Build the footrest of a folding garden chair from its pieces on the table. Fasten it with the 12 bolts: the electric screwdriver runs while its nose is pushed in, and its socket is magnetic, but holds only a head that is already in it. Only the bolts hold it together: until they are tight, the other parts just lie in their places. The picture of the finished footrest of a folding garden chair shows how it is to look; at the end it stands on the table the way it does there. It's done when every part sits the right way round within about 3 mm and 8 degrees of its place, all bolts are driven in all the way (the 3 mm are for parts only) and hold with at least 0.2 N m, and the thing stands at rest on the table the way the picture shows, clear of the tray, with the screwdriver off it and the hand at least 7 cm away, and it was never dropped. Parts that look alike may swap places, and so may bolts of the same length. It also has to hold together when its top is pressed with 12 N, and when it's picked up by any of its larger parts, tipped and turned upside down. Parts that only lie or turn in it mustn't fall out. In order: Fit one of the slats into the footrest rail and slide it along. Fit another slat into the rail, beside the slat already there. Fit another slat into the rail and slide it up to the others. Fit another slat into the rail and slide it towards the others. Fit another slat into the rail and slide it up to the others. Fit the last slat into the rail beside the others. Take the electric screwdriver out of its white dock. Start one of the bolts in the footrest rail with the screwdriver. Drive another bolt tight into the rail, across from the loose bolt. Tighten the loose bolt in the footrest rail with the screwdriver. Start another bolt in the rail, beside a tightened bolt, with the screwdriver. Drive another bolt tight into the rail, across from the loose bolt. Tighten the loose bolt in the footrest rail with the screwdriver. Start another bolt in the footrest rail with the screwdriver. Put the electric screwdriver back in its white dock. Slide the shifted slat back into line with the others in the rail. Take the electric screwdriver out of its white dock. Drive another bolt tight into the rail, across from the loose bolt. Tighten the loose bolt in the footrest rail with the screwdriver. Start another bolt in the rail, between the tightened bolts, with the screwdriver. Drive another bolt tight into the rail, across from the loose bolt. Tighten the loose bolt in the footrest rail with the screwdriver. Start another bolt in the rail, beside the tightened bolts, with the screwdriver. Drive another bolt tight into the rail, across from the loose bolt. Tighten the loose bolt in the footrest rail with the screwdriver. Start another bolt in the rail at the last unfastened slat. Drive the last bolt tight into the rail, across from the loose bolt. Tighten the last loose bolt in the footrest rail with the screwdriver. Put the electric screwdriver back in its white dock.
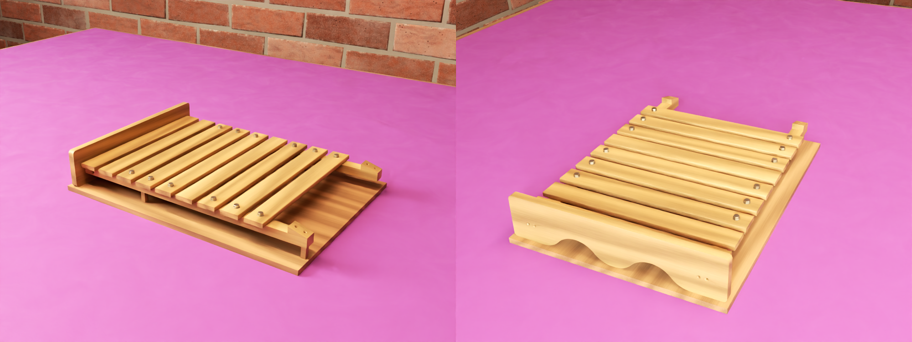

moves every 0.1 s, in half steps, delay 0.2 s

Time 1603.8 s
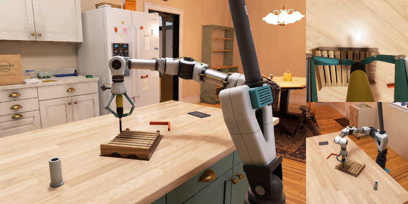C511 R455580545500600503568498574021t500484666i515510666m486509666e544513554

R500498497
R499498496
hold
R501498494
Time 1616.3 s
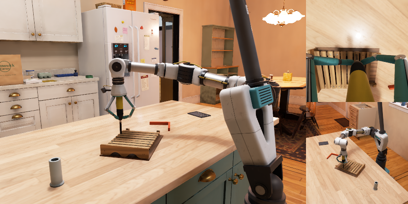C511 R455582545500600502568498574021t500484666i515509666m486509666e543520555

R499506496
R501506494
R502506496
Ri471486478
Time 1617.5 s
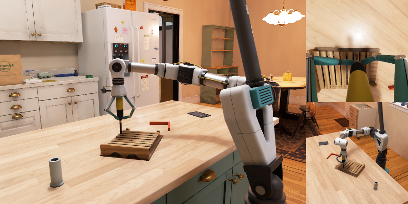C511 R455583545500600502568498574021t500484666i515509666m486509666e543520555

hold
hold
hold
hold
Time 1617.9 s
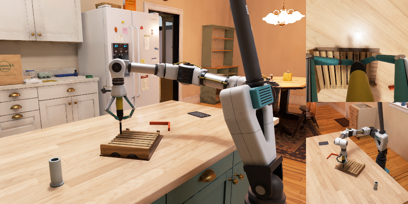C511 R455583545500600502568498574021t500484666i515509666m486509666e543520555

hold
hold
hold
hold
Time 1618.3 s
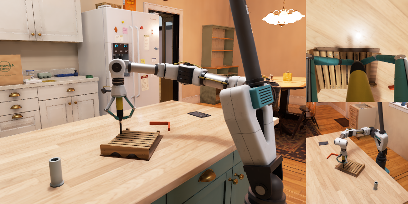C511 R455583545500600502568498574021t500484666i515509666m486509666e543520555

R500506497
hold
R499496498t500517489i470491480m523484482
R502496499i467495478m519479482
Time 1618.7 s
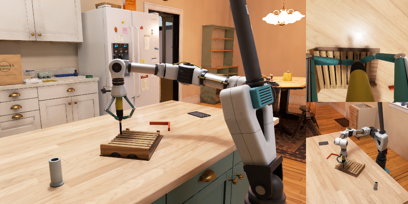C511 R455583544500600502567498574021t500484666i518502665m492516665e543520555

Ri467496478m519479482
Rm520478482
R502500496500500500500m519478482
Ri467496479m519477482
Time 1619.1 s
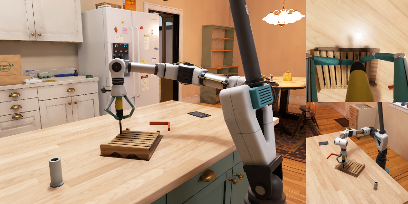C511 R455583544500600502568498574021t500484666i517504666m491515665e543520555

Ri467497478
R500498497m519476481
Rt500518488
Ri467497479
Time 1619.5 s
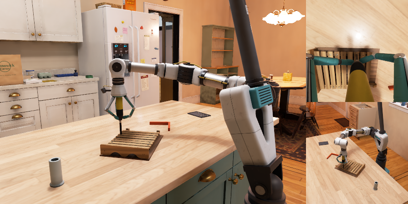C511 R455582545500600502567498574021t500484666i516505666m489514665e543520555

Rm520476481
hold
Ri469496479m521476480
hold
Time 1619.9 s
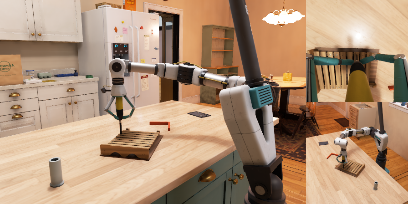C511 R455582545500600503567498574021t500484666i514507666m487512666e543520555

hold
R503496495i470495480
hold
hold
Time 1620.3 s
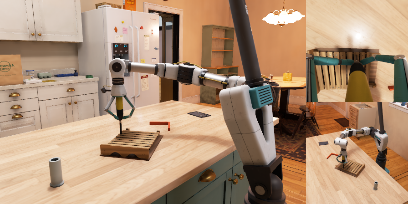C511 R455582545500600503567498574021t500484666i513508666m485511666e543520555

hold
hold
hold
hold
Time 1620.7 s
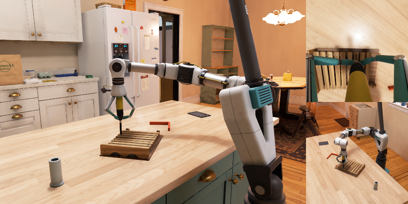C511 R455582545500600503568498574021t500484666i513509666m485510666e543520555

hold
hold
Ri472494481m524478480
hold
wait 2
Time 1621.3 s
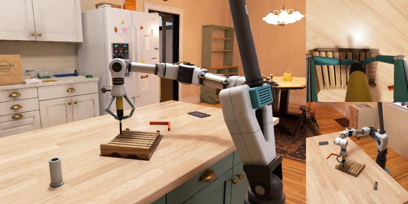C511 R455582545499600503568498574021t500484666i512509666m484510666e543520556

hold
Rm525478479
hold
R502500493m524478480
R502502493
hold
R502504493499502498500m524478479
hold
R502504493
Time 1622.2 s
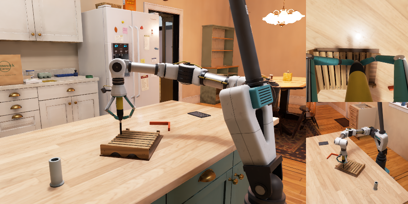C511 R455583545499600503568498574021t500484666i512509666m484510666e543520555

hold
R502504493
R502504493499502498500
hold
hold
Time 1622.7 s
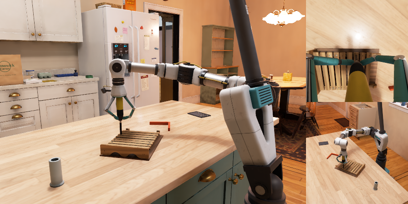C511 R455583545499600503568498573021t500484666i512509666m484510666e543520555

Rm524477479
R500496497500500500500
Ri473493482
Rm524478480
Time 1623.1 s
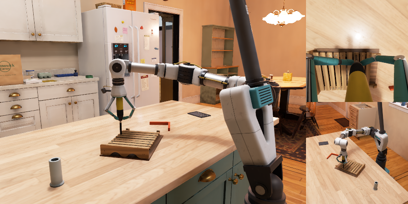C511 R455583545499600503569498573021t500484666i512510666m484510666e543520555

hold
hold
Rm525479479
R501498494
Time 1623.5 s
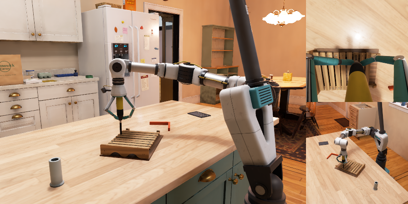C511 R455583545499600504568498573021t500484666i511510666m483509666e543520555

R501496494i475492482
Rm526479479
hold
hold
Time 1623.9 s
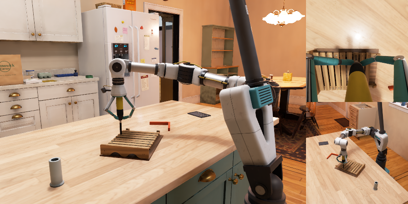C511 R455582545499600504568498573021t500484666i511510666m483509666e543520555

hold
hold
hold
hold
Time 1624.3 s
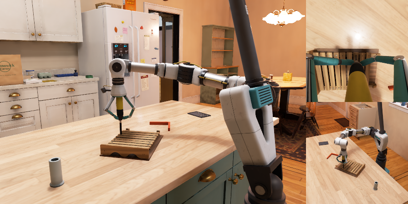C511 R455582545499600504568498573021t500484666i511510666m483509666e543520555

hold
R502496496496500501500i475491482
R503496503488500502500
R505498509481500503500
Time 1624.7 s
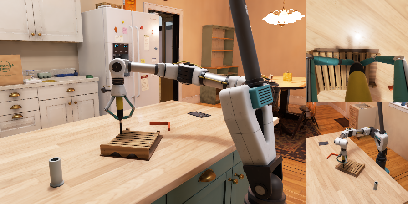C511 R455582545499600503568498573021t500484666i511510666m483509666e543520555

R503498513477500504500
R504500515477500504500
R504500515475500505500i476491483
R503500513475500505500
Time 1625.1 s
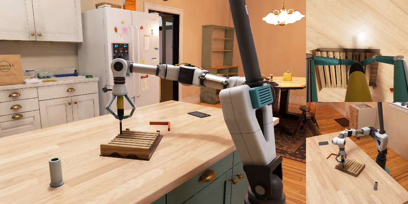C511 R455583547497600493568507573021t500484666i511510666m483509666e545522558

R504500515475500505500m526480479
R504500515477500504500
R504502515477500504500i476490483
R504502515477500504500
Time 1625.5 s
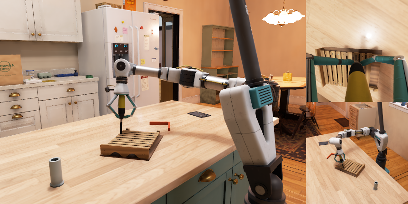C511 R455583549495598479568519571021t500484666i511510666m483509666e547526561

R504504515477502504500i477490483m527480478
R504504515477500504500
R506504513475500505500
R503502510480500504500t500519488
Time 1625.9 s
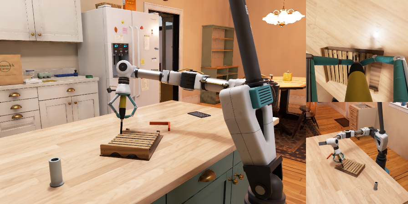C511 R456584551493594466567529568021t500484666i511509666m483509666e548530563

R504498505
R504490499
R506482498
R512476498i478490483
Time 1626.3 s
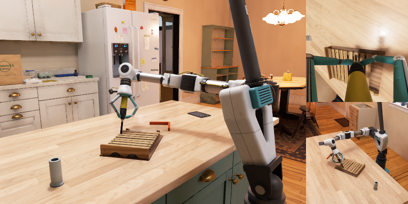C511 R456584552492590458567537565021t500484666i511509666m483509666e549533564

R517474502m527481478
R517478502
hold
hold
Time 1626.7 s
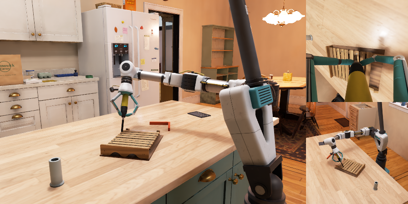C511 R458581553491590458567537565021t500484666i511509666m483509666e550532565

hold
Ri478489484
hold
Rm528481478
Ri479490484
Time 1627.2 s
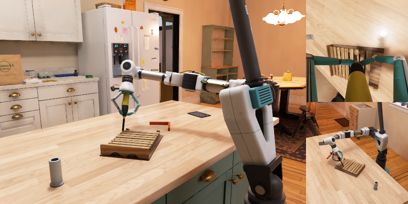C511 R458580553492590458567537565020t500484666i511509666m483509666e551531566

hold
hold
Rm528481477
Ri479489484
Rt500519487
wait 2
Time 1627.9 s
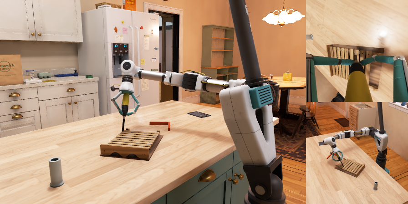C511 R458580553492590458567537565020t500484666i512509666m483509666e551531566

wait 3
Ri479490485
hold
Ri480490485
hold
R509488492504494502500
R520474486512484505500
R542462475520470509500
R565452462529456513500
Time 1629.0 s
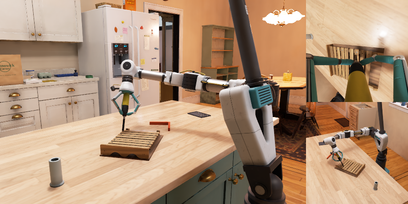C511 R459579552492591459564536568021t500483666i512508666m483509666e552531567

R588456450533446514500
R606464443536442515500
R618474441536438512500
R623484439535438507500
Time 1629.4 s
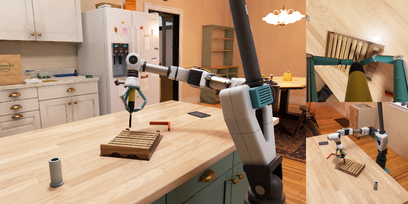C511 R470574547493596472544528585020t500483666i512508666m483509666e559527572

R616496442534436503500i481489485
R603510446534438500500t500520487
R577518454529446497500m528481476
R551520465522458495500i481490486m529481476
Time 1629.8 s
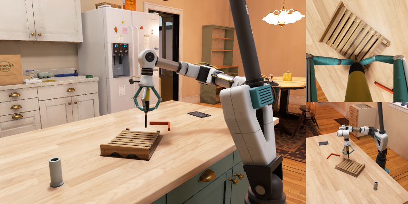C511 R492572538494600493504508600020t500483666i512508666m483509666e573522580

R528516477515474496500
hold
hold
hold
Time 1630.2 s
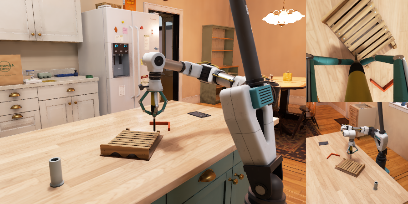C511 R499576535497600503485497599020t500483666i512508666m484509666e574522580

hold
Rm528481477
hold
Rm528481476
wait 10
Rt500520486
hold
R500496497498498501500
R502498499495500504500
R506504501494500508500
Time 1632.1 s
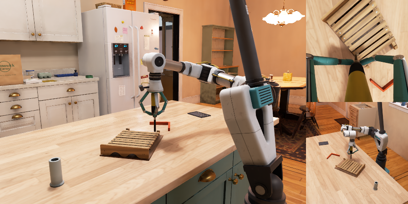C511 R499576535497600502485497599020t500483666i512508666m484509666e574522580

R508506504491500510500
R509510505490500513500
R509510505489502515500
R509510505489502515500
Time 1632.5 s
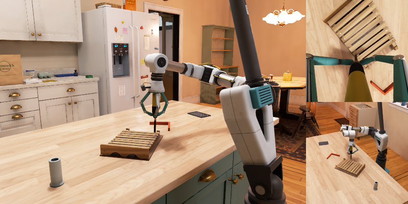C511 R499578535491600498485501599020t500483666i512508666m484509666e579525583

R508508504489502512500m528480476
R505508503492500509500
R504506502494500505500
R502506499
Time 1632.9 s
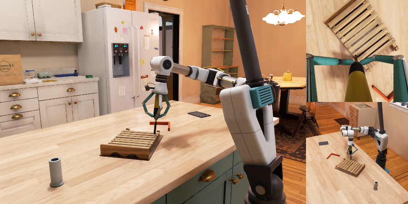C511 R500580536484598492486506599020t500483666i512508666m484509666e586529586

R502502499498500501500i482490487e514504504
R500500497m528481477
Rt500521486
Rm528480476
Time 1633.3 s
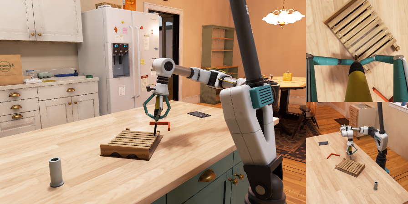C511 R500581536482598490485507599020t500483666i512508666m484509666e588530586

hold
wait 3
R499496496
R498498494
hold
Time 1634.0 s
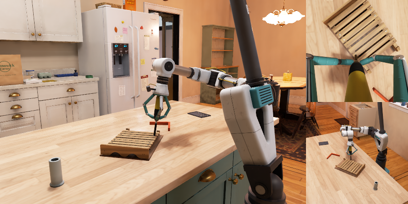C511 R500581536482598490485507599020t500483666i512508666m484509666e588530586

R498498494
R498500494
R495498494502500499500m528481477
R492498491505500493500m527481477
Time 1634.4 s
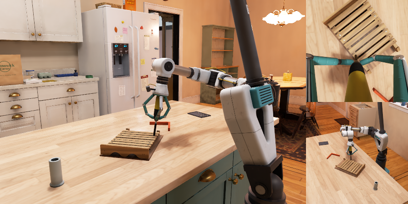C511 R500581536482598490485507599020t500484666i512508666m483509666e587530586

R490496488508500488500
R488494486513500484500m528480477
R488494486514500483500m527480477
R487494485514500483500
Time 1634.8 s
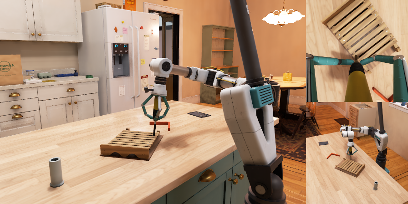C511 R499582535488599494486504599020t500484666i512508666m484509666e581528584

R488496486511500485500m528480477
R494496489508500491500
Rm527480477
hold
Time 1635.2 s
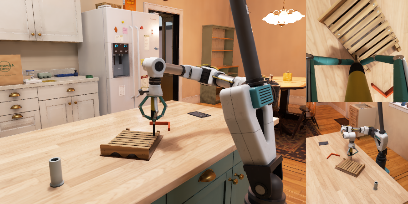C511 R497582534497600501486498599020t500484666i512508666m483509666e573524580

Rm528480477
Rm528480476
hold
hold
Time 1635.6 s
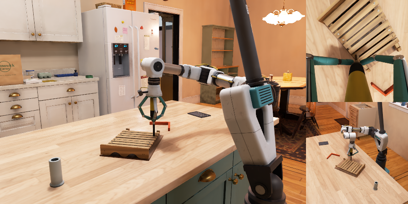C511 R497582534497600502486497599020t500484666i512508666m484509666e573524580

Re493540501
R500498497m527480477
R500502497
R500506497
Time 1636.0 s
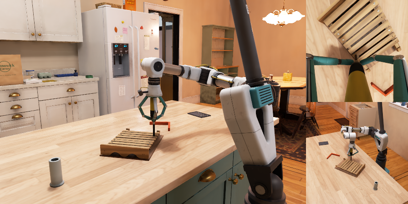C511 R498582534497600502486498599020t500484666i512508666m484509666e573525580

R500508497
R500508497500502500500m528480476
hold
hold
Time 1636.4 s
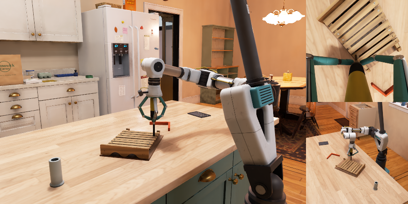C511 R498582534497600502486498599020t500484666i512508666m483509666e572529580

Rm528480477
hold
R500502497500502500500
R500504497
